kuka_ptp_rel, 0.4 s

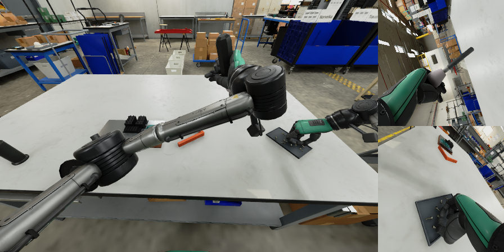R joints 56 56 -26 60 96 -88 -81, 555 -440 -1, 1 2 -100, 34 94 2, 0, tips 17 39 106, 19 52 108, 6 44 68, -10 41 61, -21 40 55. L joints 81 -2 -65 99 -18 -102 -9, 583 -52 278, 67 68 -30, -74 66 -15, 0, tips 16 -63 116, 22 -47 118, 5 -32 116, -10 -37 74, -23 -36 72. Torso joints 151. Base. Head 2 29. Camera 200 2 433, 73 2 -69, 3 -100 -1

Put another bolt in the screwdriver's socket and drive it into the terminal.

R: PTP_REL {A1 0.05, A2 0.63, A3 0.30, A4 1.10, A5 0.30, A6 -0.46, A7 0.89}
R: SET_thumb({thumb_x -0.7, thumb_y -1.0, thumb_z -0.1})
R: SET_ring({ring_x 0.1, ring_y -0.2, ring_z 1.2})
L: PTP_REL {A1 -0.01, A2 0.06, A3 0.01, A4 0.17, A5 -0.01, A6 -0.09, A7 -0.02}
L: GRIP(0.6)
